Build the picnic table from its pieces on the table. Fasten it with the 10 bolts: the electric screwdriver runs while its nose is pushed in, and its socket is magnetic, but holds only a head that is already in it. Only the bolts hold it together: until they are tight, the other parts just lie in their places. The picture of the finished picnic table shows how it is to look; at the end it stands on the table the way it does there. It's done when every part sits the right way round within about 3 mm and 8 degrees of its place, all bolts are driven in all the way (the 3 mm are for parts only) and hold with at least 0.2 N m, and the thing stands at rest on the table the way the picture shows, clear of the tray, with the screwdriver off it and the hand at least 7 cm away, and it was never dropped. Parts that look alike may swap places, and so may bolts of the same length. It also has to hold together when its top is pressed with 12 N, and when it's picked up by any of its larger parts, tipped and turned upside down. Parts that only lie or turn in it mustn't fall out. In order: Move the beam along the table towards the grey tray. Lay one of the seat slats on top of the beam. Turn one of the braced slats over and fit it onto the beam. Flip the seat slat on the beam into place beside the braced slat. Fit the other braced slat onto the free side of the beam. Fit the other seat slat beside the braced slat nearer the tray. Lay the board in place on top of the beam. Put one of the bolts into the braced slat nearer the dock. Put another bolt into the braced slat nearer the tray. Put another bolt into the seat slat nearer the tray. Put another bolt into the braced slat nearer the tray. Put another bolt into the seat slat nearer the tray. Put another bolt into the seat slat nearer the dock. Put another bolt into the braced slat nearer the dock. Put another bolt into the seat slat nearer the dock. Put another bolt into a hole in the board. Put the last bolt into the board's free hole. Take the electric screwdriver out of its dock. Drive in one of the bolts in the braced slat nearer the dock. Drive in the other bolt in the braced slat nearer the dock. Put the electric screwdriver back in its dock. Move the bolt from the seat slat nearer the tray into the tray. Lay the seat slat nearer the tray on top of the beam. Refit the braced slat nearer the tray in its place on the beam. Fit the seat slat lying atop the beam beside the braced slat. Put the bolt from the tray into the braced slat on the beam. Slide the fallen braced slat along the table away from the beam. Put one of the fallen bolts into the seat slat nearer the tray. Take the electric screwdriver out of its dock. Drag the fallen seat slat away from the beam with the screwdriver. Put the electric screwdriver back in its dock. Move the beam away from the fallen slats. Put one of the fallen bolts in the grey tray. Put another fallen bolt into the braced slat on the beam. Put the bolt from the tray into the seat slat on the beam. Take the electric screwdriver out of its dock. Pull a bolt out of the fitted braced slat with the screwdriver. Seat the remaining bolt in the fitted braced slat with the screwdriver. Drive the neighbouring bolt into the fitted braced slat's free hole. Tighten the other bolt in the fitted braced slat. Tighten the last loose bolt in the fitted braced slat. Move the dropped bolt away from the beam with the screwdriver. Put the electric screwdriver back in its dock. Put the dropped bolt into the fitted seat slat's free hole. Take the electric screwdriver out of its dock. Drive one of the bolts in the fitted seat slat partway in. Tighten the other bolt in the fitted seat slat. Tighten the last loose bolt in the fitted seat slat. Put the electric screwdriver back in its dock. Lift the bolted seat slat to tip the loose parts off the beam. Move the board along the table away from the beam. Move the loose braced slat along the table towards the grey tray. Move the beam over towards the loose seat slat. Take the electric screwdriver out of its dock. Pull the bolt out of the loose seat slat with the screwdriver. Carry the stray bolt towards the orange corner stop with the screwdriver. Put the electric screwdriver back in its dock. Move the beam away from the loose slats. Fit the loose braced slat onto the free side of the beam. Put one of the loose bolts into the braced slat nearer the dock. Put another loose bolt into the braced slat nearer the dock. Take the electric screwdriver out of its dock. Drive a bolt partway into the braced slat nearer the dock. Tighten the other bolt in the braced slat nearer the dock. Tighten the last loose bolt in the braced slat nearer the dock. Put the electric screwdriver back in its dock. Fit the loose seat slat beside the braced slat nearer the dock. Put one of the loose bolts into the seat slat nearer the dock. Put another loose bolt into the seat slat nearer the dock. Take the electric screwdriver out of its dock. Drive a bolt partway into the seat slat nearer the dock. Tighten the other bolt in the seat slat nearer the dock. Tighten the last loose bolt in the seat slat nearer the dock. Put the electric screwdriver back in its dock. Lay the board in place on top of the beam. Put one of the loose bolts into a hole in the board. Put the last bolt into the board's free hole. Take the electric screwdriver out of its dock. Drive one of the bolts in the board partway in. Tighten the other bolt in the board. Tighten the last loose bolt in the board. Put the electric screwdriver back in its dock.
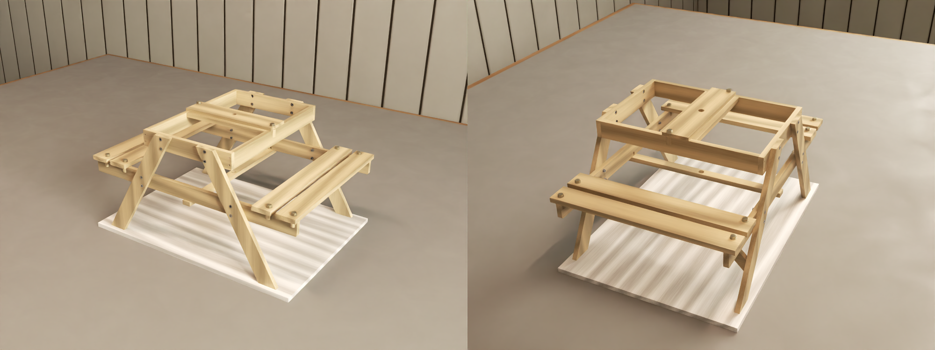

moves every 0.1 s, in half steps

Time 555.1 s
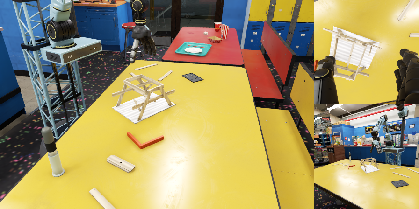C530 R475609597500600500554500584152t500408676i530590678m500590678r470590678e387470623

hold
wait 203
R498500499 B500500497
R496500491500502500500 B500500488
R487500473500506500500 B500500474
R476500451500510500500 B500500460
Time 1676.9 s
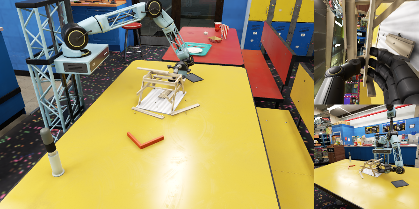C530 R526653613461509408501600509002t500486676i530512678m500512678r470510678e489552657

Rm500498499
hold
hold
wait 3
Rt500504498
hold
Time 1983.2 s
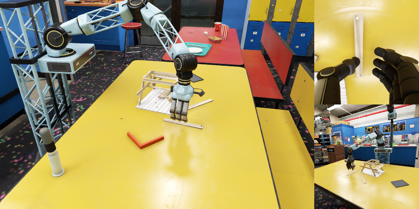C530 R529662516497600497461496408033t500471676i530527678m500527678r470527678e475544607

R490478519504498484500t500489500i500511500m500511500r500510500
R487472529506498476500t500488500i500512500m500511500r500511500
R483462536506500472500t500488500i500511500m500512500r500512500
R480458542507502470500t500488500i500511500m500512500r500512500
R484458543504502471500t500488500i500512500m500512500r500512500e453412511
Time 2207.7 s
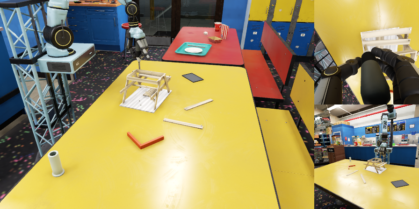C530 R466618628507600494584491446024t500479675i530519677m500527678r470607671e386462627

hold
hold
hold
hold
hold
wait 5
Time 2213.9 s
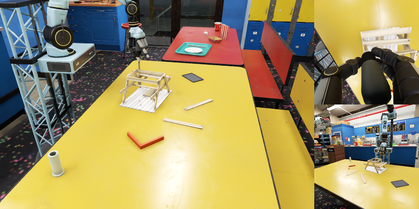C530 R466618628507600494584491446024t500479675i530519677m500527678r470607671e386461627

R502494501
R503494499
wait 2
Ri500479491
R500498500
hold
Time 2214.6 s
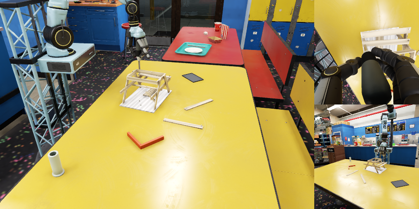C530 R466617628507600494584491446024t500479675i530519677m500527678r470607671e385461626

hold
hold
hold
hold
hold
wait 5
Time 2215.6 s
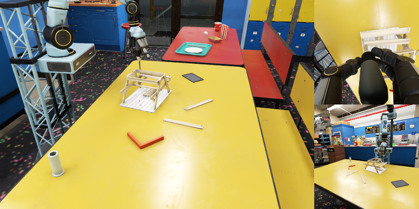C530 R467617628507600494584491446024t500479676i530519677m500526678r470607671e385461626

hold
hold
hold
hold
hold
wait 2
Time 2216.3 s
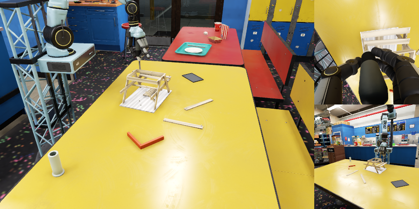C530 R466617628507600494583490446024t500479676i530519677m500526678r470607671e385461626

hold
hold
hold
hold
hold
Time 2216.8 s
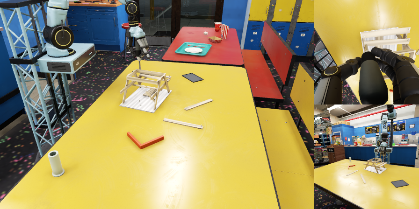C530 R466617628507600494583490446024t500479676i530519677m500526678r470607671e385461626

hold
hold
hold
hold
hold
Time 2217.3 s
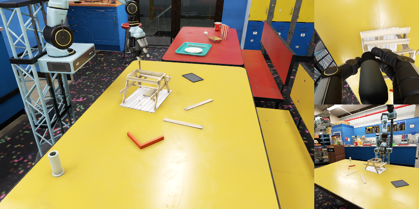C530 R466617628507600494583490446024t500479676i530519677m500526678r470607671e385461626

hold
hold
hold
hold
hold
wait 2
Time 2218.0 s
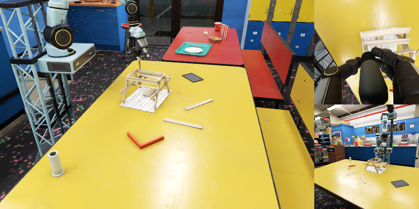C530 R466617628507600494583490446024t500479676i530519677m500526678r470607671e385461626

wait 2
R500500500
hold
R498500499
hold
R501498498
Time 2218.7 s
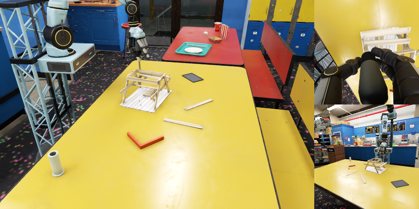C530 R466617628507600494583490446024t500479676i530519677m500526678r470607671e385461627

hold
R503498499
hold
Ri500480492
hold
hold
Rt500524490
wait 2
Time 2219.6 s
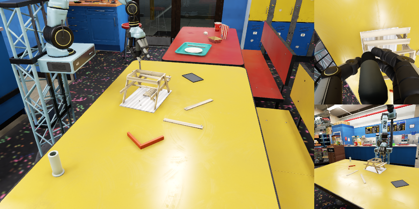C530 R467617627507600494583491446024t500479676i530519677m500526678r470607671e386462627

hold
Rm500479492
hold
hold
hold
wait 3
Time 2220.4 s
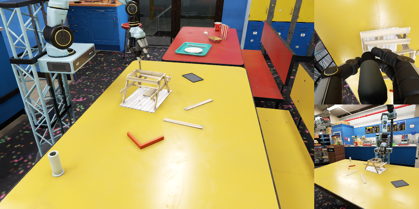C530 R467617627507600494583491446024t500479676i530519677m500526678r470607671e386462627

hold
hold
hold
hold
hold
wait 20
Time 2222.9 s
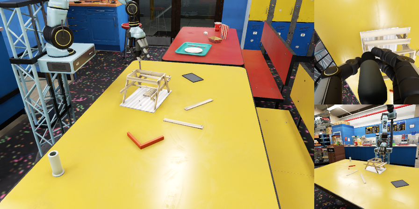C530 R467617627507600494583490446024t500479676i530519677m500526678r470607671e386462627

hold
hold
hold
hold
Rm500479493
hold
Rt500525489
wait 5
R500498500502500501500
hold
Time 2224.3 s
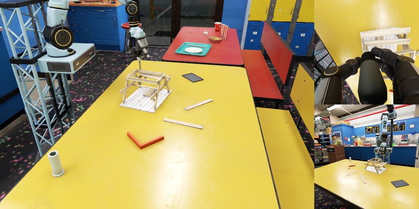C530 R467617628507600494583491446024t500479676i530519677m500526678r470607671e386462627

hold
hold
R500496500
hold
hold
hold
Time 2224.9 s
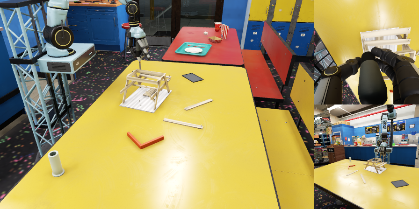C530 R467617628507600495584491446024t500479676i530519677m500526678r470607671e386462627

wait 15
Ri500481492
hold
hold
hold
hold
Rm500480493
hold
hold
hold
hold
hold
hold
hold
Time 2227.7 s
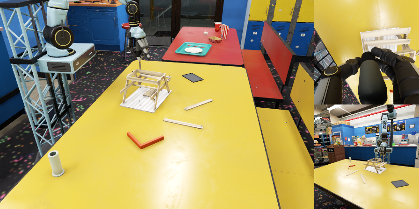C530 R467617628507600495584491446024t500479676i530519677m500526678r470607671e386462627

hold
hold
hold
hold
hold
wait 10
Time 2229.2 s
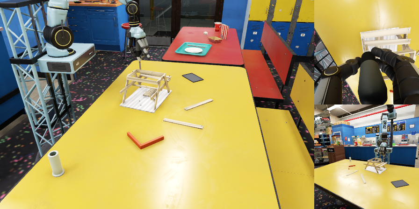C530 R467617628507600495584491446024t500479676i530519677m500526678r470607671e386462627

hold
hold
hold
hold
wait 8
Rt500525488
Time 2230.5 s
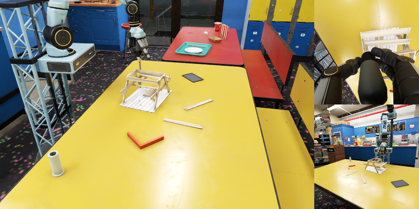C530 R467617628507600495584491446024t500479676i530519677m500526678r470607671e386462627

hold
hold
hold
hold
hold
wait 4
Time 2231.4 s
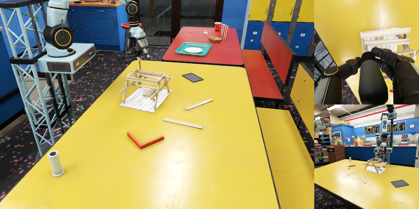C530 R467617628507600495584491446024t500479676i530519677m500526678r470607671e386462627

hold
hold
hold
hold
hold
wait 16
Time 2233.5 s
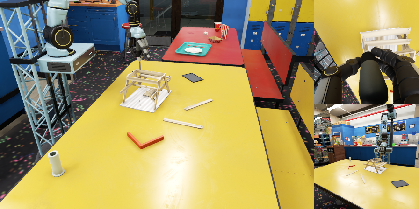C530 R467617628507600495584491446024t500479676i530519677m500526678r470607671e386462627

R500498500
R503498499501500503500
R503498499503500504500
R503498499505500503500
R502498496505500503500
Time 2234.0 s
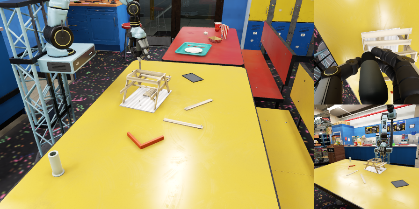C530 R467617628505600496584494446024t500479675i530519677m500526678r470607671e387462627

R502498496503500504500
hold
hold
hold
R501496498
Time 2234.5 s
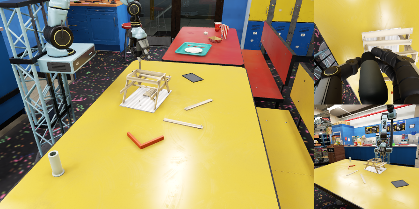C530 R468618627503600497584496446024t500479676i530519677m500526678r470607671e388462627

hold
hold
hold
hold
hold
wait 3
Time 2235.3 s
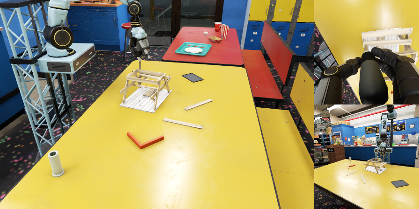C530 R468617627503600497584496446024t500479675i530519677m500526678r470607671e388462626

hold
hold
hold
hold
hold
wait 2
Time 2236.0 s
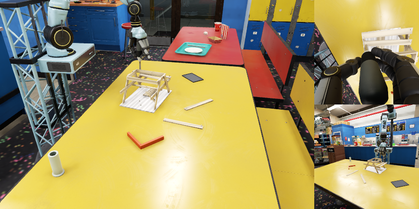C530 R468617627503600497584496446024t500479675i530519677m500526678r470607671e388462626

hold
hold
Rt500525488
hold
hold
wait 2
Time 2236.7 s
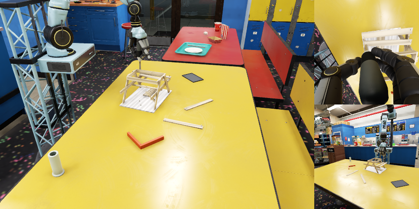C530 R468617627503600497584496446024t500479675i530519677m500526678r470607671e388462626

hold
hold
hold
hold
hold
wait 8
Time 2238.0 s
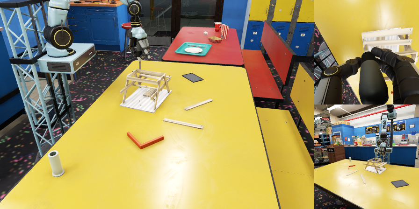C530 R468617627503600497584496446024t500479675i530519677m500526678r470607671e388462626

hold
hold
hold
hold
hold
hold
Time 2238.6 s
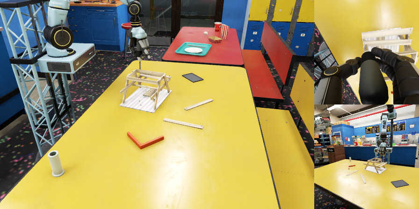C530 R468617627503600497584496446024t500479675i530519677m500526678r470607671e388462626

hold
hold
hold
hold
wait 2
R500498500500488500500
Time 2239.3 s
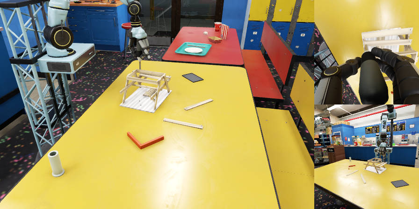C530 R468617627503600497584496446024t500479675i530519677m500526678r470607671e388462626

R501498498500474500500
R502498496500466500500
R502498496500464500500
R504498497500466500500
R504498497502466501500
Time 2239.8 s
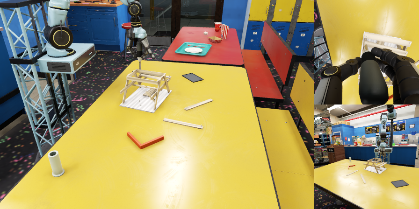C530 R469618627504600498597496476024t500479675i530519677m500526678r470607671e389462625

R504498497502466501500
R504498497501464498500
R503498499501464498500
R503496499500466500500
R503496499500466500500
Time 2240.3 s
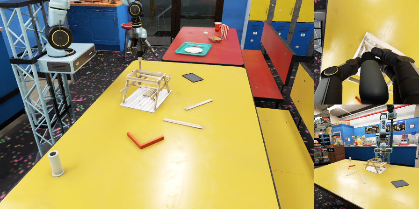C530 R469618626504600500600496506024t500479675i530519677m500527678r470607671e390462622

R503498499500466500500
R501498498500466500500
R503498499500466500500
R503498499500464500500
R504498500500464500500
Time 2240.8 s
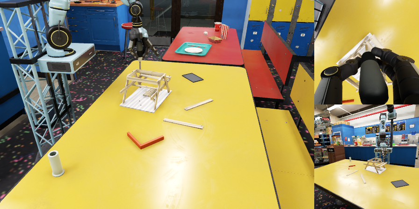C530 R470618626504600501591496541024t500479675i530519677m500526678r470607671e391462620

R504498502502466501500m500480494
R502496501502466501500
R502496501500466500500
R504496502500466500500
R504498502500466500500
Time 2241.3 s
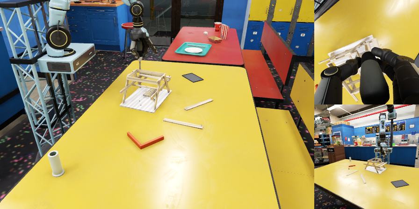C530 R471617627503600503573496568024t500479675i530519677m500527678r470607671e392462619

R504498500500464500500
R502498501502464501500
R504498502502466501500
R502498501500466500500m500480493
R501498503500466500500
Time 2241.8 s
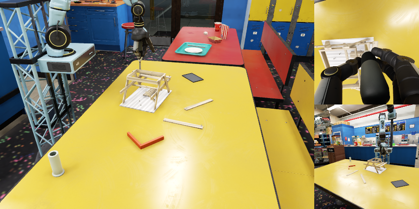C530 R472617627502600503546496589024t500479675i530519677m500527678r470607671e393463617

R499498502500478500500
R500498500500492500500
hold
hold
hold
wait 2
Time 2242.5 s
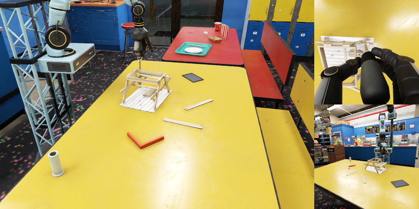C530 R472618627501600504540496592024t500479675i530519677m500527678r470607671e394463617

hold
hold
hold
hold
hold
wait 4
